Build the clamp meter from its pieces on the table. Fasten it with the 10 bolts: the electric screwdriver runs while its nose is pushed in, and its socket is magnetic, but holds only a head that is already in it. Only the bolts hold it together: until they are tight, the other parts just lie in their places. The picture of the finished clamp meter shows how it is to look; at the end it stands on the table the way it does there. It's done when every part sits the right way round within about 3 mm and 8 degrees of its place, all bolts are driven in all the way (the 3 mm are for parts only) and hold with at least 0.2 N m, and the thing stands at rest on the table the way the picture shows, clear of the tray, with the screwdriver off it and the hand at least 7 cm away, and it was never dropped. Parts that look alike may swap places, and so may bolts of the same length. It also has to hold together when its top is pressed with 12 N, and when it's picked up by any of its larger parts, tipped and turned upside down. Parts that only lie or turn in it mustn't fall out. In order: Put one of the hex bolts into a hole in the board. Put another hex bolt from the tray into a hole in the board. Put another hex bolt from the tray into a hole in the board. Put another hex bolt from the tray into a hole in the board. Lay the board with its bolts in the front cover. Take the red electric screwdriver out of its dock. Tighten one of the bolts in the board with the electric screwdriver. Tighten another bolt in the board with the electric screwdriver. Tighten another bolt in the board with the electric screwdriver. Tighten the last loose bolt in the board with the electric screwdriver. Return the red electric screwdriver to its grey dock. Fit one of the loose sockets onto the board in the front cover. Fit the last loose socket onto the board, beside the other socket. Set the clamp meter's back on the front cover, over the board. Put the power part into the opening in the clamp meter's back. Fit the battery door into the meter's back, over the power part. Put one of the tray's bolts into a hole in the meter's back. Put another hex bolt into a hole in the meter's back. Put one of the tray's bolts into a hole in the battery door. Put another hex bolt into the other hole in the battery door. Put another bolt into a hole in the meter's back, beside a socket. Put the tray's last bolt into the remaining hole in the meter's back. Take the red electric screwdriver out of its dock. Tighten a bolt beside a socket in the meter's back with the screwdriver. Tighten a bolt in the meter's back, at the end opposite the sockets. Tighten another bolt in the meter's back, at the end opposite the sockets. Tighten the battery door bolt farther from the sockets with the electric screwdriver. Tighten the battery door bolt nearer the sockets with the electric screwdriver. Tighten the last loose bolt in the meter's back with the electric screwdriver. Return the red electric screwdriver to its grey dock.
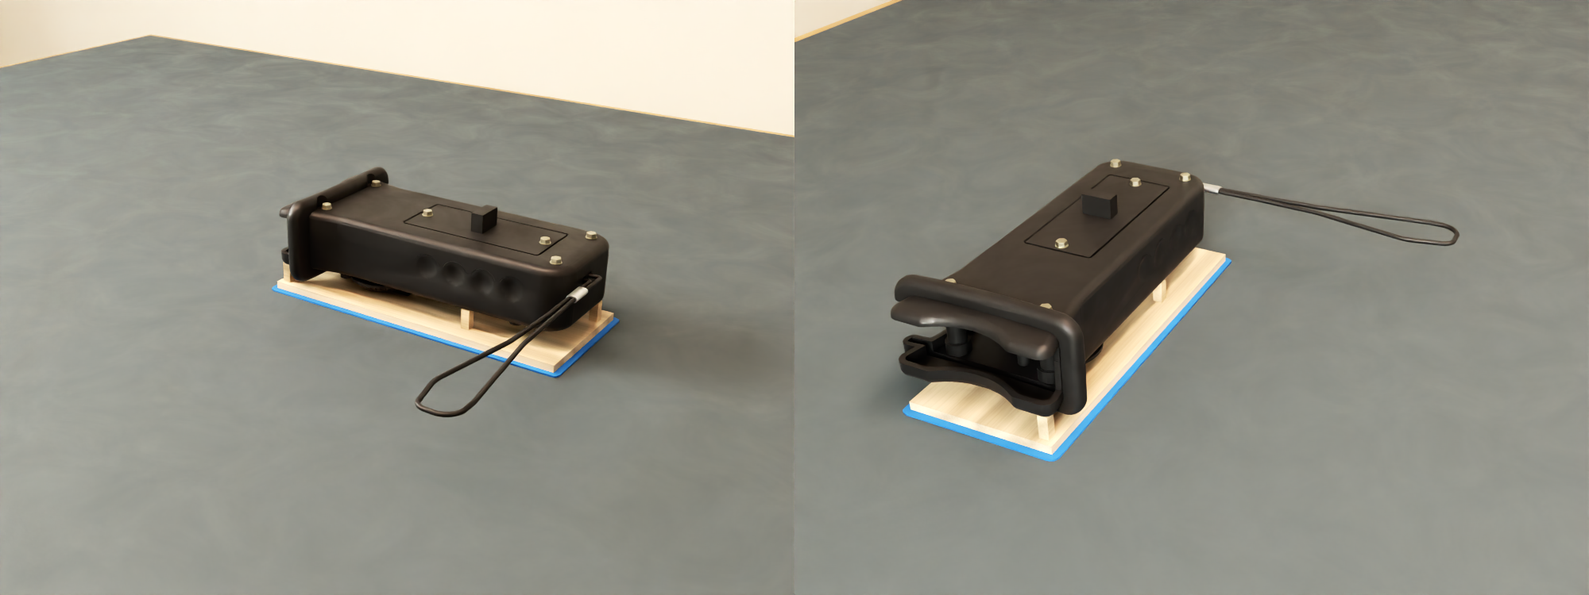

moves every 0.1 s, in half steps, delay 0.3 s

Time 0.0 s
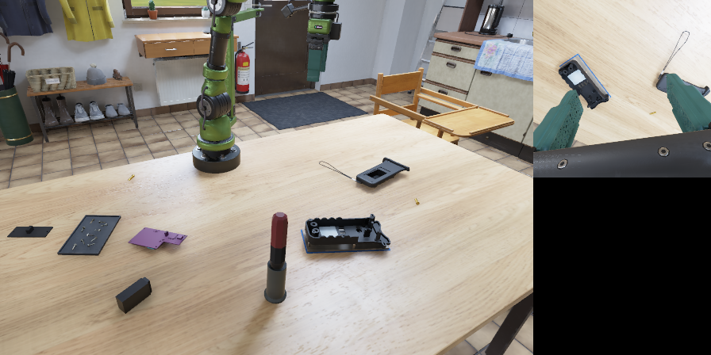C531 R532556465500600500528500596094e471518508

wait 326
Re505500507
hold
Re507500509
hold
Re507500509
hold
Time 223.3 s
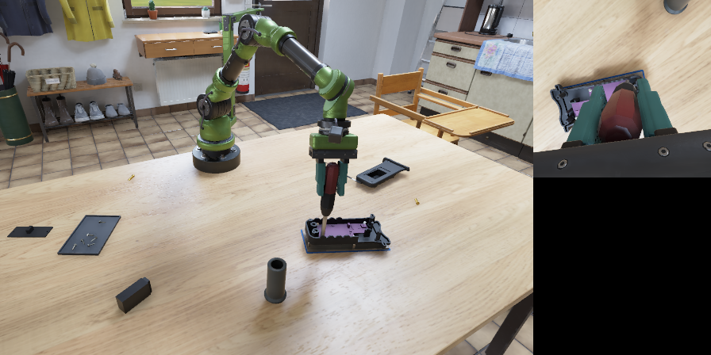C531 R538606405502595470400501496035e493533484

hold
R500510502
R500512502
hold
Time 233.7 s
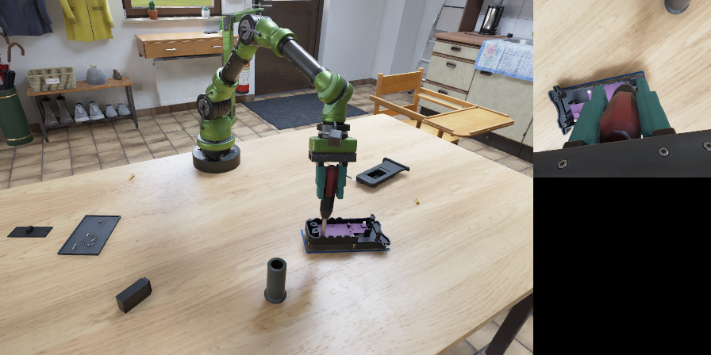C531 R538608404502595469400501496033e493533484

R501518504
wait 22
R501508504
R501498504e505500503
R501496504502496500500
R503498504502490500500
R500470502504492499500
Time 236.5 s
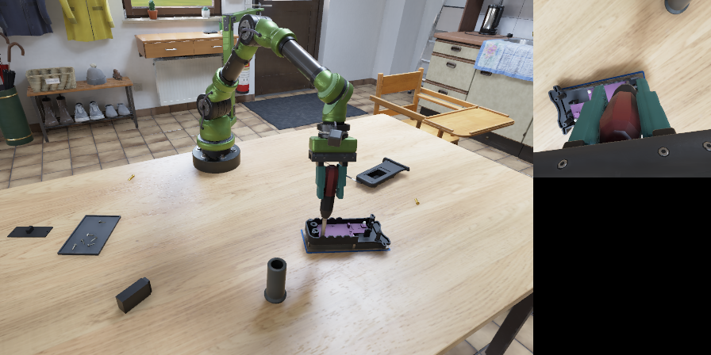C531 R538607404502595470400501496033e494533484

R500434502
R500444502502502498500
R499490506500504500500
R499516506498506500500
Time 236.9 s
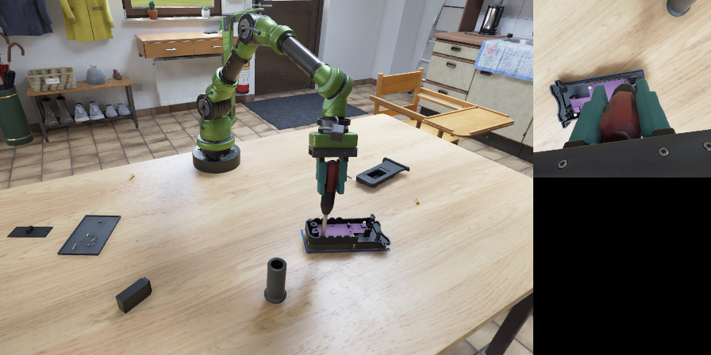C531 R538603405503596471400501492032e493532484

R499516506498508500500
R499508504
R500502502
hold
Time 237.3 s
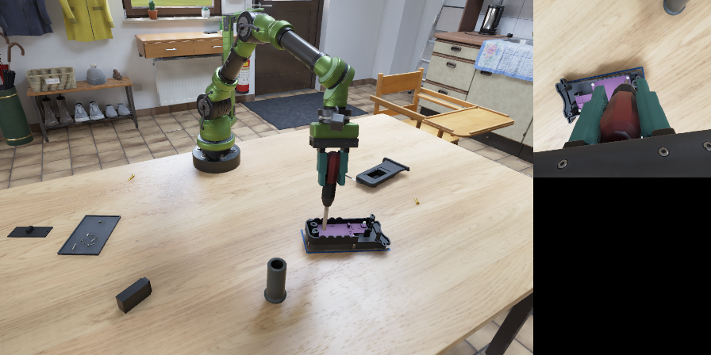C531 R538600406503596471400501495032e492531485

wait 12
R500500498
R499504492
R498508486502500502500
R498510490
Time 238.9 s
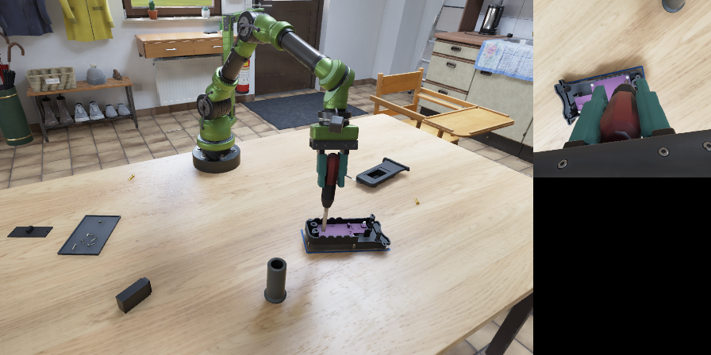C531 R538601406502596470400501497032e493531486

R500510498
R500508502
R502504502
hold
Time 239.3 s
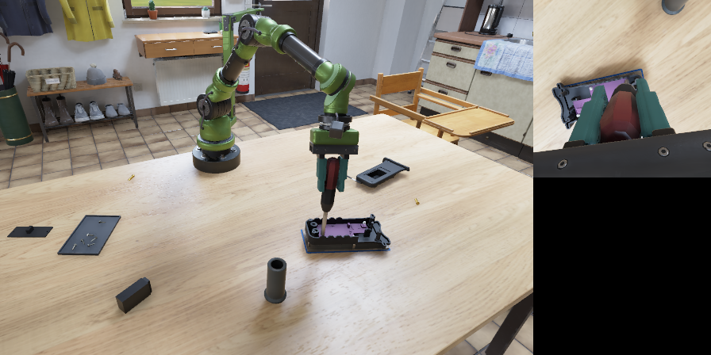C531 R538603404501596471400501497032e493533484

hold
hold
hold
hold
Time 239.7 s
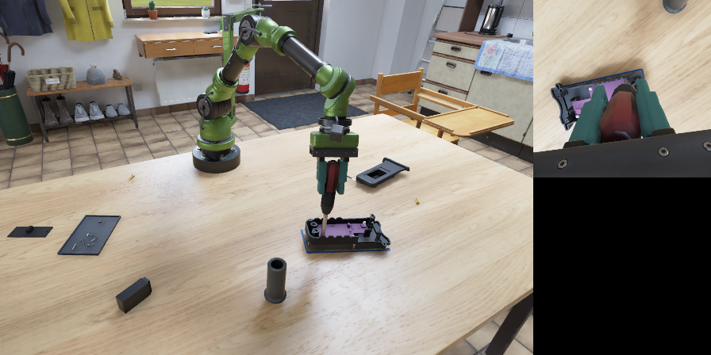C531 R538605405501596471400501497032e494533483

hold
hold
hold
hold
hold
hold
hold
hold
hold
R498500500
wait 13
R500500500
R500502498
R500504500
R500502500
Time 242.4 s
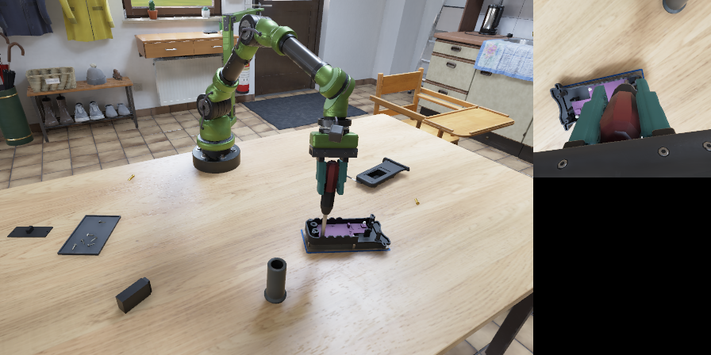C531 R538605405501596471400501497032e494533483

R500502500
R500502500
R500502500
R500502500
